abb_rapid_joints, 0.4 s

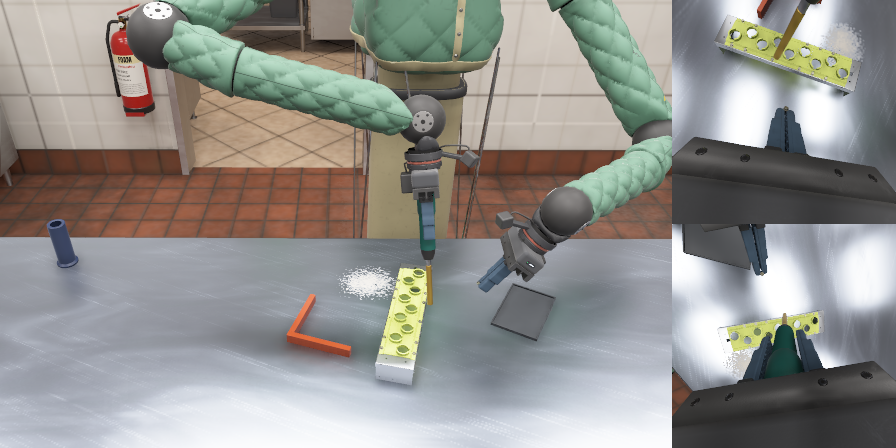R joints 79 40 -103 120 -128 69 5, 673 -61 224, 33 11 -94, 94 -12 31, 34. L joints 30 33 -46 102 69 -73 127, 700 56 116, 1 -58 -81, -99 8 -7, 2. Torso joints 849. Base. Camera 1617 -223 877, -83 -1 -56, -1 100 0
T_ROB_R: MoveAbsJ [79.0,39.6,-103.0,119.7,-127.5,69.3,4.6], vmax, fine, tool0;
T_ROB_R: g_MoveTo 34.0;
T_ROB_L: MoveAbsJ [29.5,33.1,-46.5,102.0,68.7,-72.6,127.3], vmax, fine, tool0;
T_ROB_L: g_MoveTo 1.7;
Set_torso [849.1];
Set_base [0.0,0.0,0.0];

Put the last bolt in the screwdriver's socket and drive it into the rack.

T_ROB_R: MoveAbsJ [76.4,45.8,-96.9,117.2,-112.3,55.8,0.0], vmax, fine, tool0;
T_ROB_R: g_MoveTo 0.0;
T_ROB_L: MoveAbsJ [29.0,32.9,-45.7,101.7,70.3,-71.4,132.2], vmax, fine, tool0;
T_ROB_L: g_MoveTo 0.0;
Set_torso [850.2];
